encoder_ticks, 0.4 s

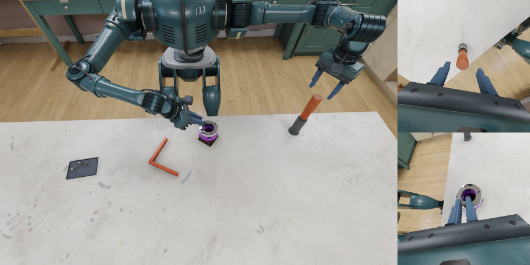R joints 74 29 -82 97 -71 56 -44, 422 49 127, -18 70 -69, 98 20 -5, 11. L joints 109 80 -91 95 -85 108 -39, 399 473 255, 0 0 -100, -82 -58 0, 61. Torso joints 330. Base. Camera 882 43 724, -56 0 -83, 2 100 -1
2888,2381,1111,3146,1235,2689,1545,11,3293,2958,1013,3126,1082,3276,1601,61,330,0,0,2048

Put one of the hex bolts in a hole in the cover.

2892,2294,1092,3107,1198,2660,1595,0,3293,2958,1013,3126,1082,3276,1600,61,330,0,0,2048
